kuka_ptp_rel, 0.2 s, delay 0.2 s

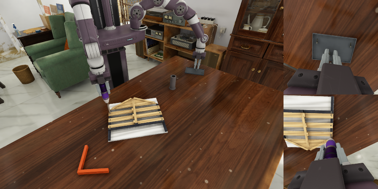R joints 7 36 25 87 1 30 -1, 489 -240 947, 3 0 -100, -12 -99 -1, 35. L joints 55 62 38 45 15 39 -119, 362 547 800, 11 -13 -98, -78 -62 0, 14. Torso joints 785. Base. Camera 1147 -330 1423, -71 33 -63, 46 89 -5

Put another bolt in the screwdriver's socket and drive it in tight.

R: PTP_REL {A1 0.01, A2 0.06, A3 0.05, A4 0.01, A5 0.01, A6 -0.13, A7 -0.02}
R: GRIP(0.0)
